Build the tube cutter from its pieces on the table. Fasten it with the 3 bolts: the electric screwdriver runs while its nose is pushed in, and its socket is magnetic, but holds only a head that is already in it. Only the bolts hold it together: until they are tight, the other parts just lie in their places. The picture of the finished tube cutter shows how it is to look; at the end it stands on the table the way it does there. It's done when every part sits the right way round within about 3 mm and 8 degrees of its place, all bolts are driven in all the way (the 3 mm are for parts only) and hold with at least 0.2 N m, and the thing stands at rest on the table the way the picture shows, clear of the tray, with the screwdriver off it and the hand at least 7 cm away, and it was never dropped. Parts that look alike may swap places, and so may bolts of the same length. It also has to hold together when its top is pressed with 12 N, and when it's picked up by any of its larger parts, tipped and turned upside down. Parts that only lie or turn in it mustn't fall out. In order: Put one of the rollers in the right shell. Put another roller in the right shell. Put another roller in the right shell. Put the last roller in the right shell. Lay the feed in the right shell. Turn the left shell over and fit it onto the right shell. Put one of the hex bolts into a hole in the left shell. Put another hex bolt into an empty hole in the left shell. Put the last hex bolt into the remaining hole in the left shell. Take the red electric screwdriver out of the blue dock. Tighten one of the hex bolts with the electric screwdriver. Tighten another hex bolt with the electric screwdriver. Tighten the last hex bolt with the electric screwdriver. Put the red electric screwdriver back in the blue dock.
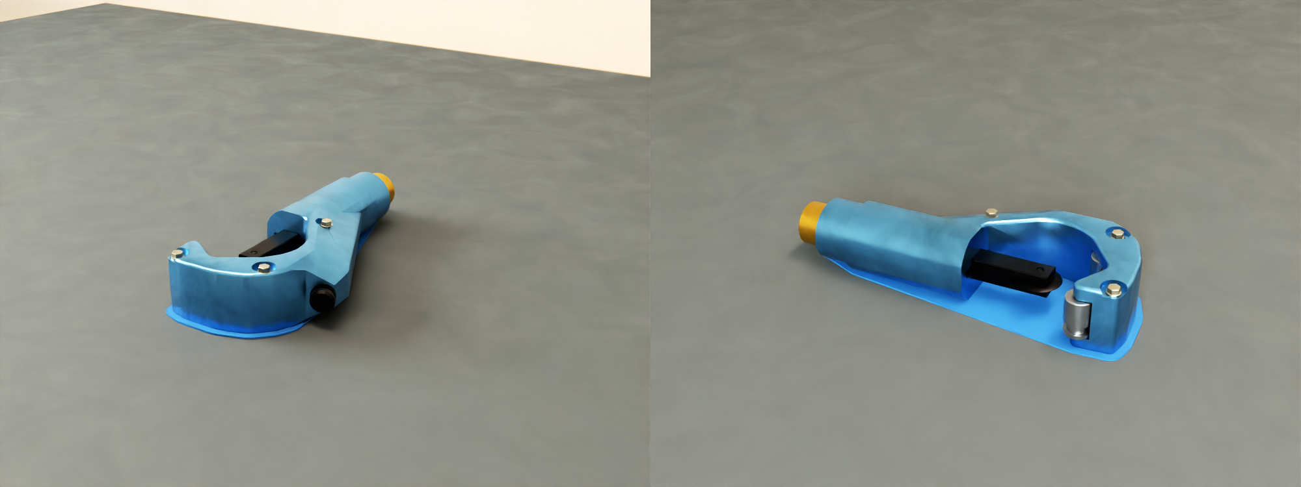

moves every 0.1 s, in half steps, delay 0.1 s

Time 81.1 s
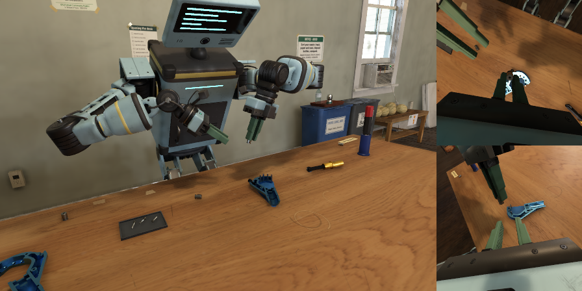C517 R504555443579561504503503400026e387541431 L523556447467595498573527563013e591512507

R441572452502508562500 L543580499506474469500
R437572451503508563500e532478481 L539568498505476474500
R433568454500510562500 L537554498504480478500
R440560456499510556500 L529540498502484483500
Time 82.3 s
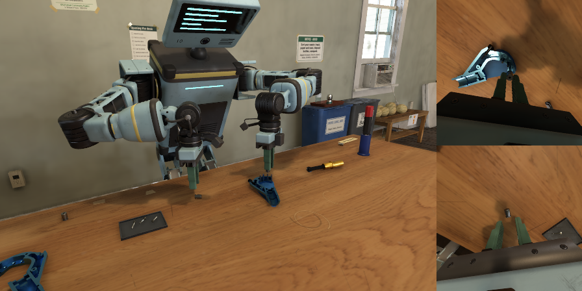C517 R477584423500600501487501401026e400535425 L539582447500600500555500583013e589516504

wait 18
L500502500499500502500
L501504502497500503500
L501508502
L500510500
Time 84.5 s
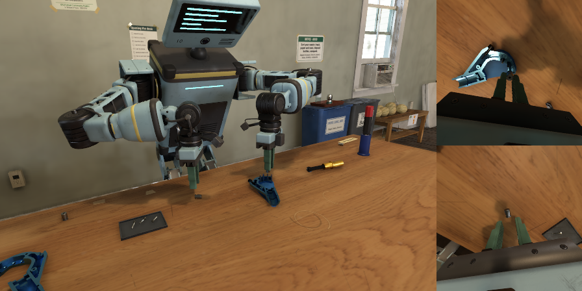C517 R477584423500600501487501401026e400535425 L539582447499600499555501583013e589516505

L500512500
L500512500
L500512500
L500512500
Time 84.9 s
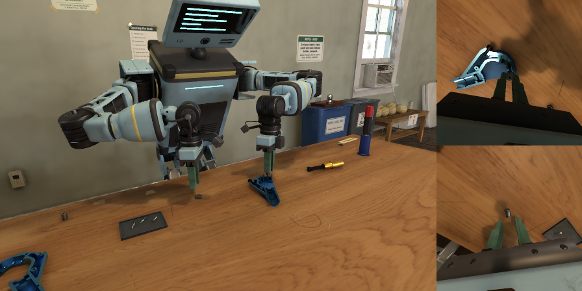C517 R477584423500600501487501401026e400535425 L539585447499600499555502583013e589518505

L500510500
L500510500
L500512500
L500512500
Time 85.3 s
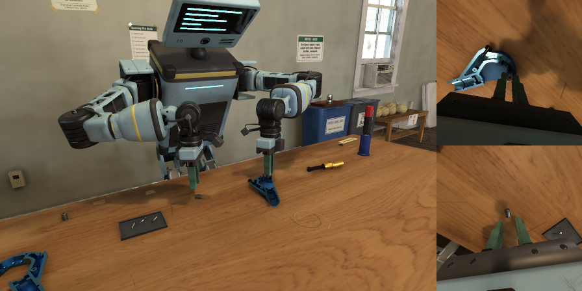C517 R477584423500600501487501401026e400535425 L539587447499600499555502583013e589519505

L500512500
L500510500
L500506500
hold
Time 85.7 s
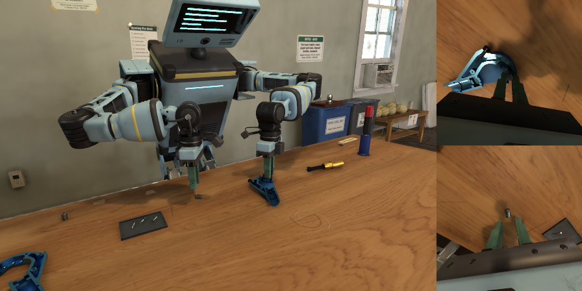C517 R477584423500600501487501401026e400535425 L539590447499600499555502583013e589520505

hold
hold
Le502536508
L500500500501500502514
L500502500501498502505
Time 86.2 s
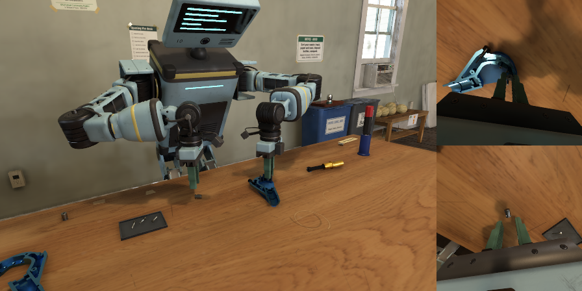C517 R477584423500600501487501401026e400535425 L539590447499600499555502583013e589523505

hold
hold
L500498500
L500496500
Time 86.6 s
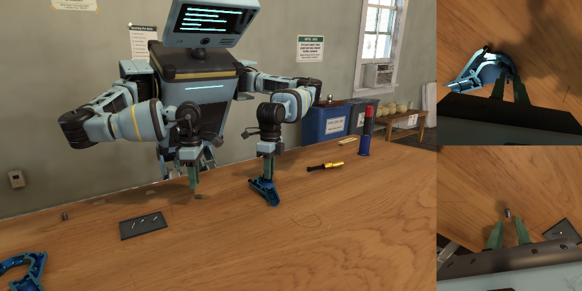C517 R477584423500600501487501401026e400535425 L539590447498600499555502584018e589525506

L502490499
L502484499
L500478500
L499472502
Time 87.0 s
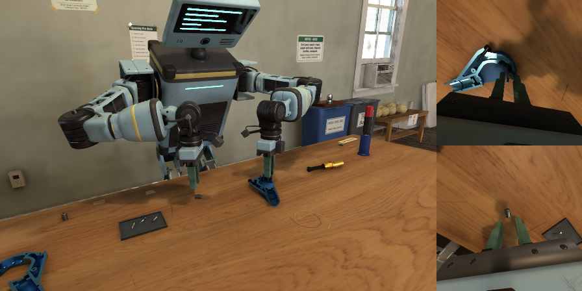C517 R477584423500600501487501401026e400535425 L539588447498600499555502584018e589524506

L499472502
L498478501
L500486500
L500492500
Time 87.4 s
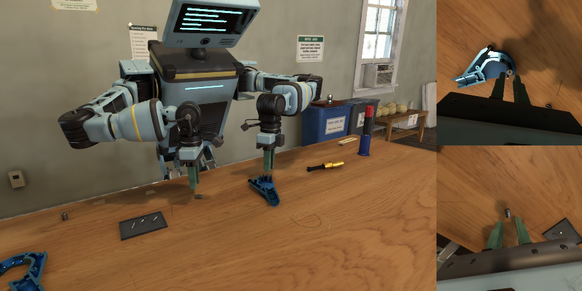C517 R477584423500600501487501401026e400535425 L539583447498600499555502584018e590522506

L500498500
hold
hold
hold
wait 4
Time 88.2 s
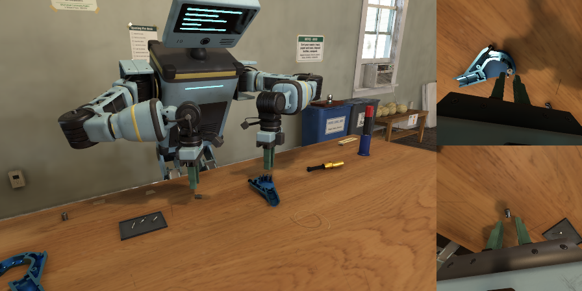C517 R477584423500600501487501401026e400535425 L539582447498600499555502584018e590521506

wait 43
R500502500
R501508502
R499514502
R499524504
R497532505
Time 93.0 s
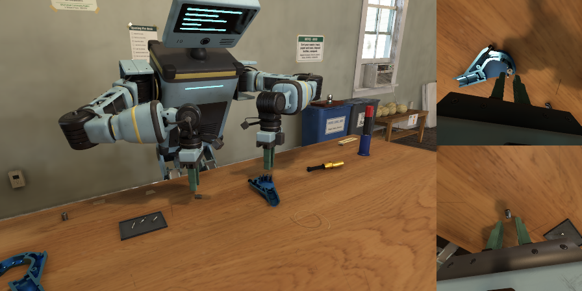C517 R477586423500600501487501401026e400536425 L539582447498600499555502584018e590521506

R499534502
R498532501
R498526501
R498520501
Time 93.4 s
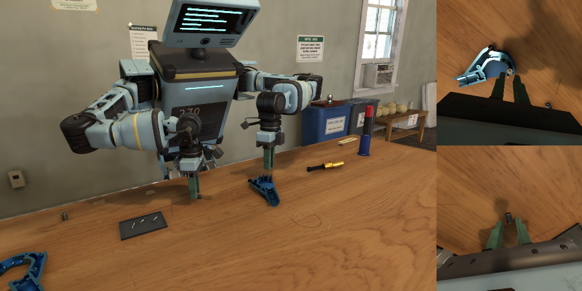C517 R477593424500600501487501401026e399539426 L539582447498600499555502584018e590521506

R500512500
R501506502
hold
R500500500
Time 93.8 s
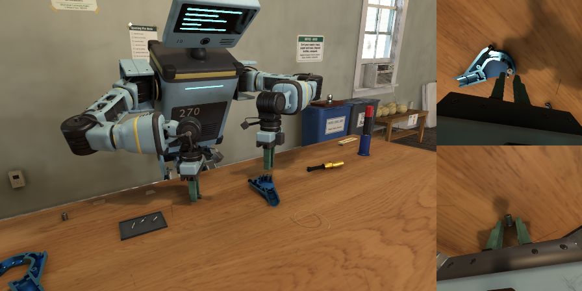C517 R476595424500600501487501401026e399540427 L539582447498600499555502584018e590521506

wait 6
R500500500500500500474
hold
hold
hold
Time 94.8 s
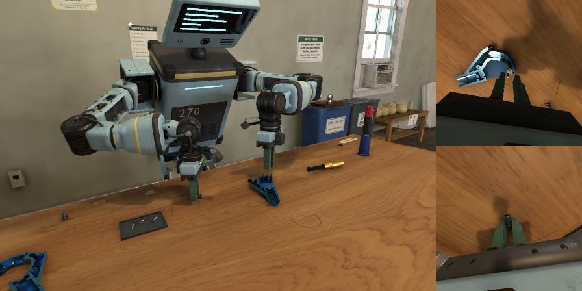C517 R476595424500600501487501401013e399540427 L539582447498600499555502584018e590521506

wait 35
L500498500500500500508
R500494500 L498492501501502504500
R502488501 L492480500505502509500
R505476505501500498500e498484494 L482460497509502516500
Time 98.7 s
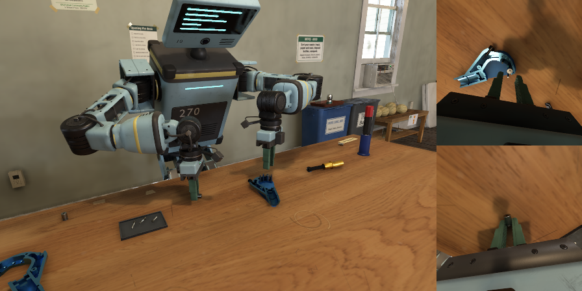C517 R476594424500600501487501401013e399540427 L538580447496600500555502583026e590521506

R513464509504498491500 L474438495513504525500
R529452517511498478500 L467424494517506533500
R549444528518498468500 L463414494519508538500
R566438538523496456500 L465412495519506540500
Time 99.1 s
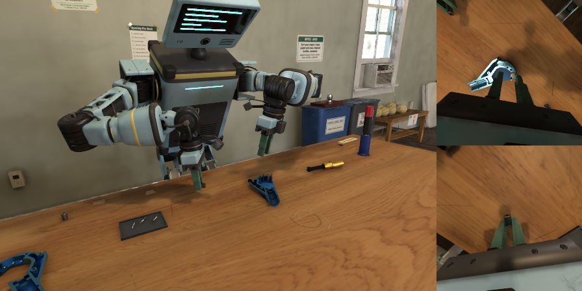C517 R480587426508600504488505401013e398537426 L533569446480598509557504582026e589519504

R579430545525494448500 L470412498517506541500
R581426544526494445500 L470418498516506537500
R579424545528496443500 L472426497515504531500
R579424545527496441500 L478446496510504522500
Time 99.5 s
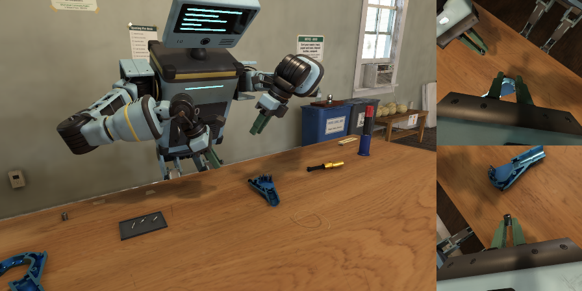C517 R498571436546585525499528404013e397540427 L526548445451584524559511580026e585518501

R578428543526496443500e506534513 L489470497506502513500
R573434540523496448500 L496488499
R561444535520498453500
R542460524516500467500
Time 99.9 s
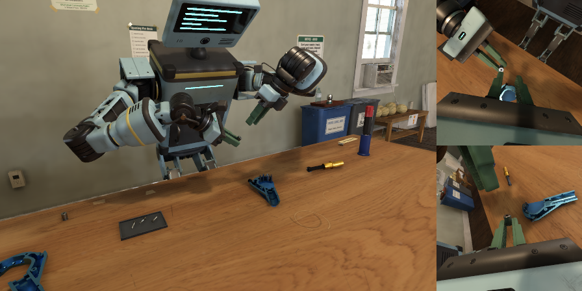C517 R514556445573555539516542411013e399547429 L523542445445579528559513580026e583516499

R525474514509500479500
R510488508 L500500500
R503498503501500498500
hold
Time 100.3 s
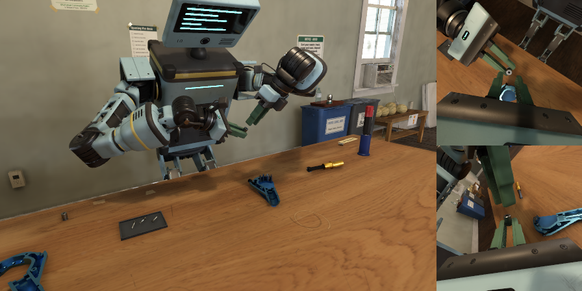C517 R518551448580543542522545413013e401552431 L523542445445579527559513580026e583517499

hold
R500500500
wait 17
L498504501
L496508501
L494512502502502501500
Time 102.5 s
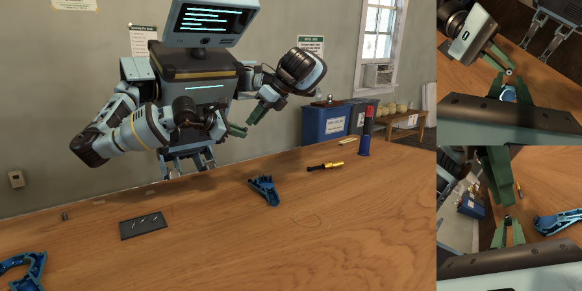C517 R518551448580543542522545414013e401552431 L523542445445579527559513580026e583517499

L490516503
L488518503502502499500
L489518505502502499500
L489514505
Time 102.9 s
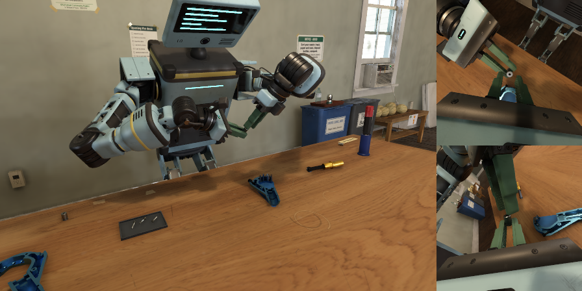C517 R518551448580543542522545414013e401552431 L522545445445578529559513580026e582519498

L491512505
L495506504
L499504502
hold
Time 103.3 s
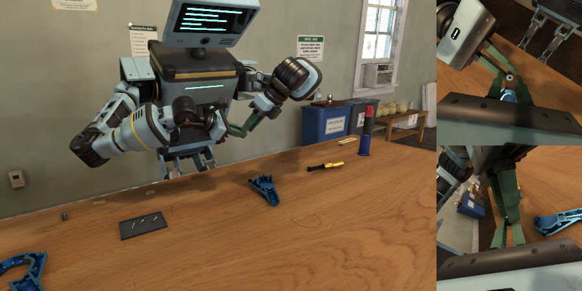C517 R518551448580543542522545414013e401552431 L519548446445578530560512579026e582520498

hold
L500500500500500500474
hold
hold
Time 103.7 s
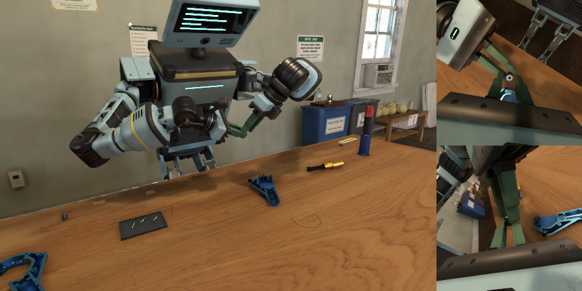C517 R518551448580543542522545414013e401552431 L519548446445578530560512579026e582520498

hold
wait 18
R500500500500500500514
R500500500500500500513
hold
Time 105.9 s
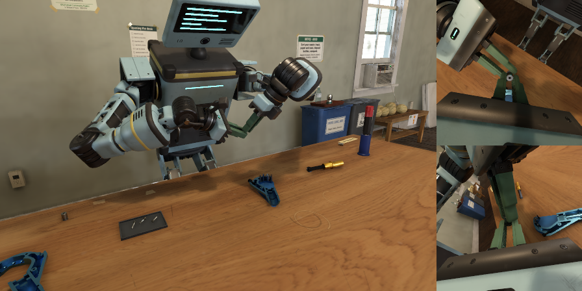C517 R518551448580543543522545414014e401552431 L519548446445578530560512579013e582520498

hold
hold
R495498497
R490496494
R483492492
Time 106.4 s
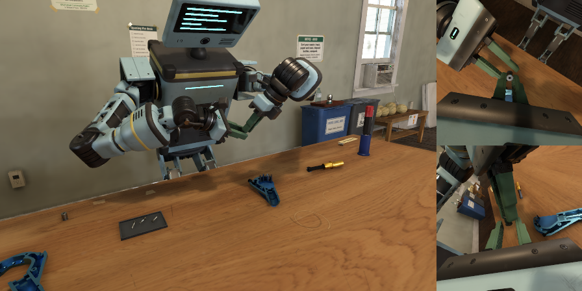C517 R518551448580543542522545414026e401552431 L520548446445578530560512579013e582520498

R476490488
R462488481496498501500 L504508499499500496500
R448486477495498504500 L508518500496500493500e505494503
R428494472490498509500 L520534499491500484500
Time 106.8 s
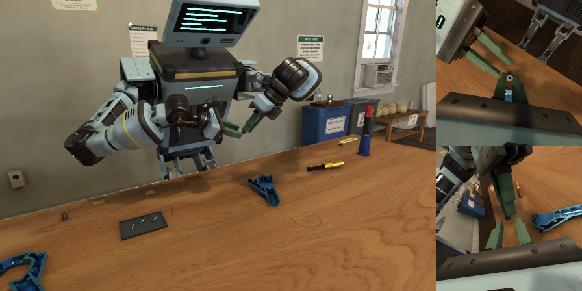C517 R513549445580543542522544413026e396550432 L520549446446579530560512579013e582520498

R413506470483496515500 L535550499487500475500
R404516468480492518500e428458511 L546568496482498465500
R398522468479492520500 L553582496478498458500
R391524466477492521500 L555580495478498458500
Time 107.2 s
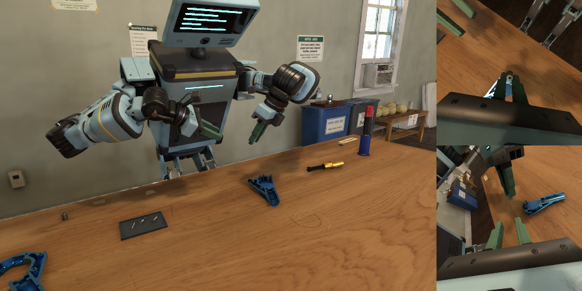C517 R495549439574555539521537409026e382543434 L527559446461589522561508578013e585520501

R389526464477490521500 L551570496479498460500
R388526462479490520500 L545560498482498465500
R388526460479490522500 L537552498486498471500
R392524463479488522500 L526540497488498478500e503496503
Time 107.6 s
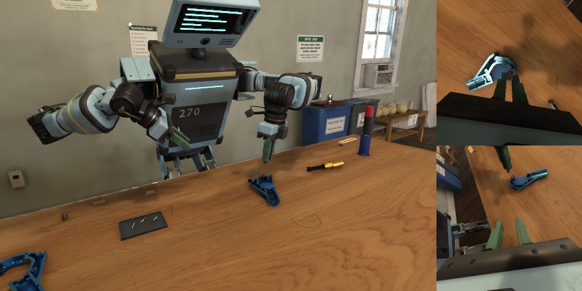C517 R471555431562571533522524406026e367534440 L537575445488599507562502579013e589521504

R397524466479488522500 L516528498492500486500
R402524467481490522500 L508514498496500493500
R404526466483490521500
R402528467483490521500
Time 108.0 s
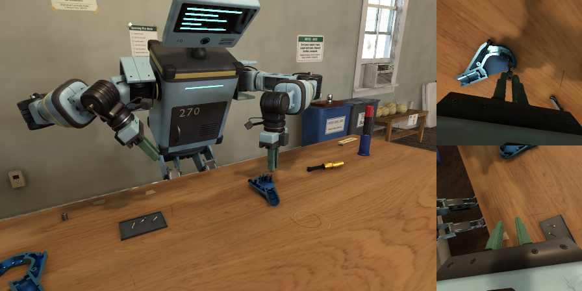C517 R449560423547584525527514405026e356525448 L542582445500600501561500579013e589520505

R402530467483490521500
R400530469484488523500
R398532468484488523500
R397534466485490523500
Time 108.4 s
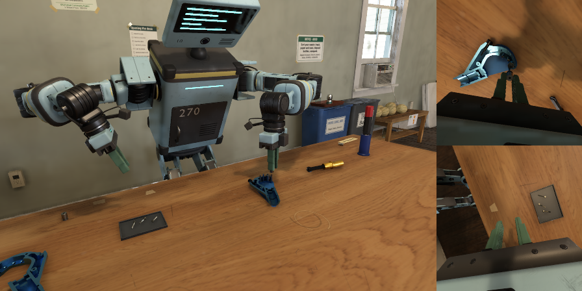C517 R427566416532593517533506406026e349517455 L542582445500600501561500579013e589520505

R399536463485490523500
R403540462485488521500
R405542464487488522500
R412536466487490522500e493492512
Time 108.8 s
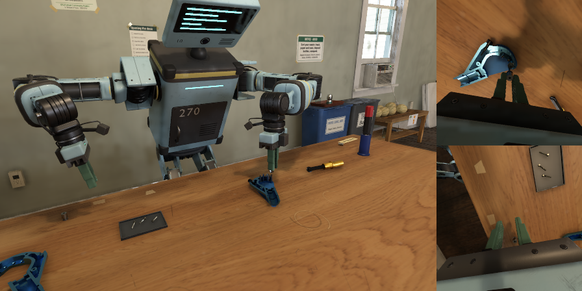C517 R405574408515598509540502408026e346510461 L542582445500600501561500579013e589520505

R422530472489490520500
R445520480491492513500
R463514485494496508500
R481506493497498505500
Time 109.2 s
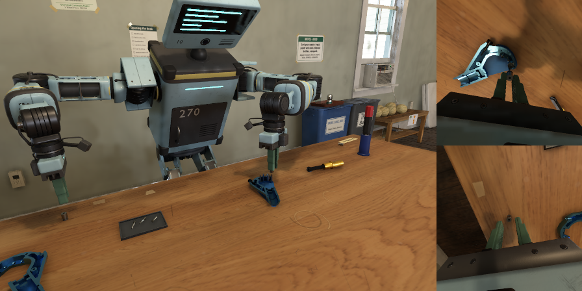C517 R390580403502600502546501411026e345508463 L541582445500600501561500579013e589521505

hold
R500500500
hold
hold
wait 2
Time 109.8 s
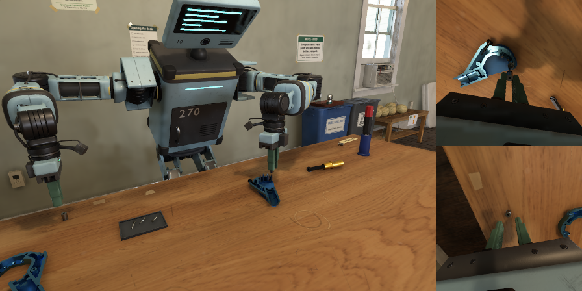C517 R387581401499600500547501412026e344508464 L542582445500600501561500579013e589521505

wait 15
L500502500
L500506500
L500510500
L500510500
L500510500
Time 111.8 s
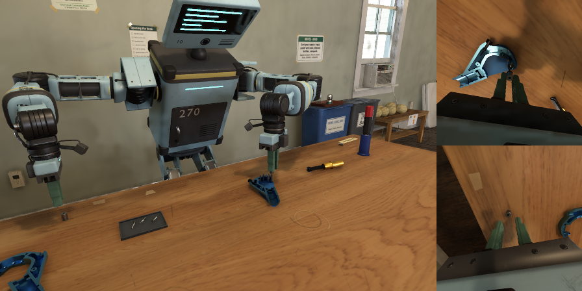C517 R387581401499600500547501412026e345508464 L542583445500600501561499579013e589521505

L500510500
L500510500
L500512500
L500512500
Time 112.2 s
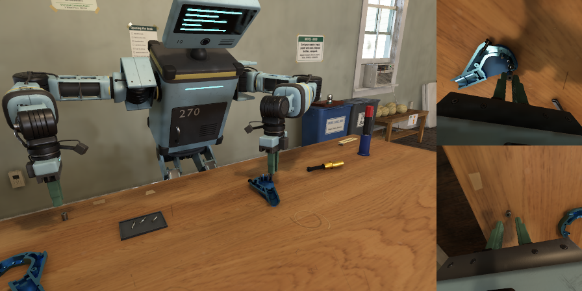C517 R387581401499600500547501412026e345508464 L542585444500600500561500579013e589523505

L500510500
L501510502
L501510502
L500510500
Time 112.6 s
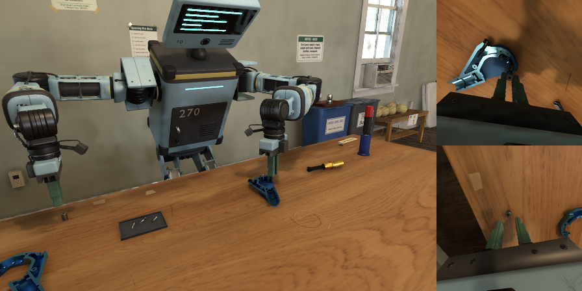C517 R387581401499600500547501412026e345508464 L542587444500600500561500579013e589524505

L500512500
L500510500
L500506500
hold
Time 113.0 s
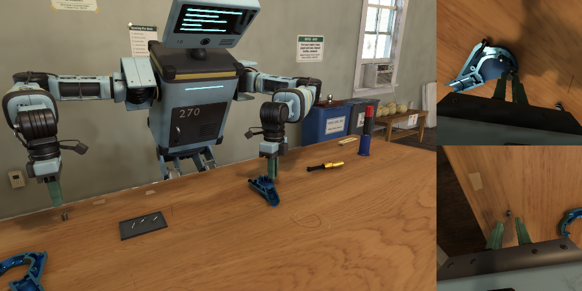C517 R387581401499600500547501412026e345508464 L542590444500600500561500579013e588525505

hold
hold
Le497530505
L500500500500500500514
L501502502500500500505
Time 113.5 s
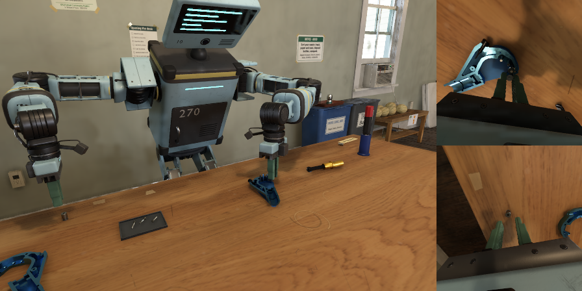C517 R387581401499600500547501412026e345508464 L542590444500600501561499579013e588527505

hold
hold
L500498500
L500494500
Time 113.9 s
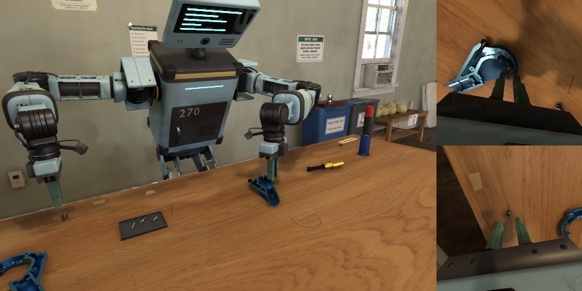C517 R387581401499600500547501412026e345508464 L542590445500600501561499579018e588529505

L500488500
L498482501
L498476501
L498472501
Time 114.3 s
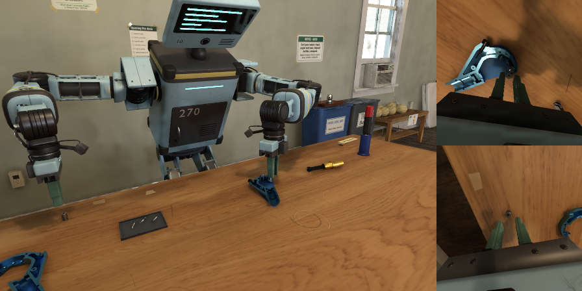C517 R387581401499600500547501412026e345508464 L542588445500600501561499579018e588528505

L500474500
L499480498
L499488498
hold
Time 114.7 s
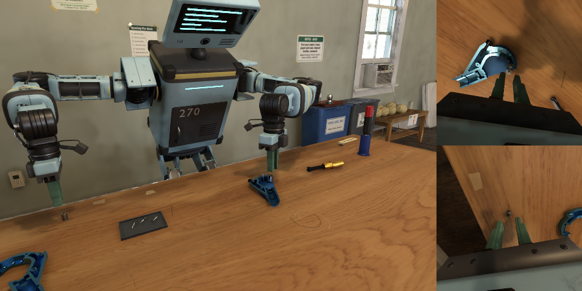C517 R387581401499600500547501412026e345508464 L541582445500600500561499579018e589525505

L500498500
hold
hold
hold
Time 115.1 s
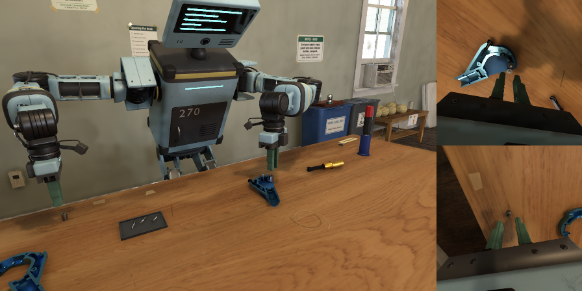C517 R387581401499600500547501412026e345508464 L541581445500600501561499579018e589525505

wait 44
R501502502
R501508502
R501516502
R502526501
R501532504500502500500
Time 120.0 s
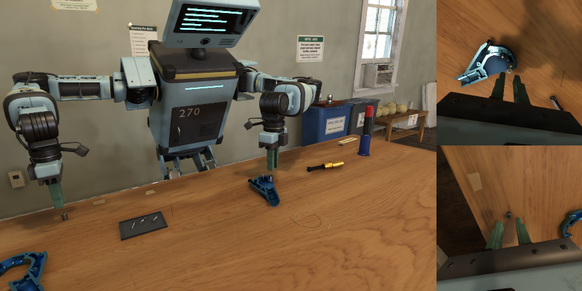C517 R387583402500600500547501412026e345508463 L541581445500600501561499579018e589525505

R501534504
R499530502
R498524501
R498516501
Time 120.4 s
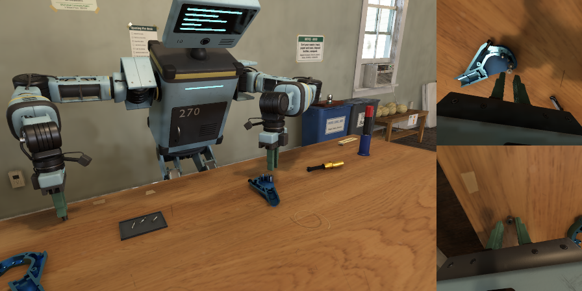C517 R387591402499600501547501412026e345510462 L541581445500600501561499579018e589525505

R500510500
R500506500
hold
hold
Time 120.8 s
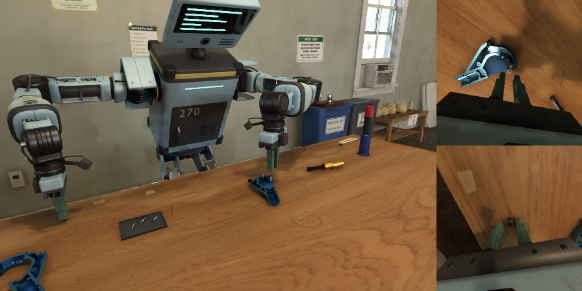C517 R387593402500600500547501412026e345510462 L541581445500600501561499579018e589525505

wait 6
R500500500500500500474
hold
hold
hold
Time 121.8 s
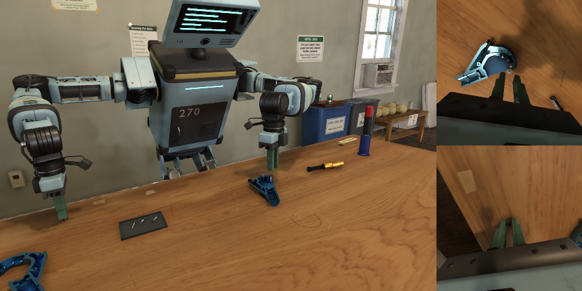C517 R387593402500600500547501412013e345510462 L541581445500600501561499579018e589525505

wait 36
R500498500 L501500502500500500508
R500494500 L508498508
R502486501 L519494518
R507476502 L533490530
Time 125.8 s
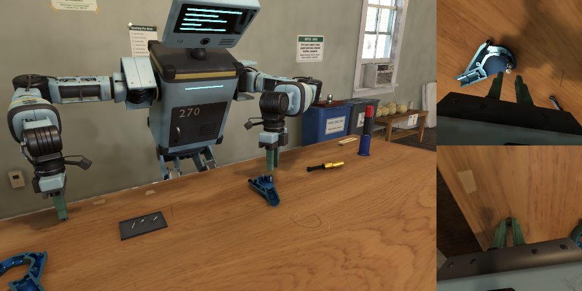C517 R387592402500600501547501412013e345510462 L541581445500600501561499579026e589525506

R516466504 L548490545500498500500
R531464508 L564490559
R549466513 L574488567500498500500
R574468519 L576490573
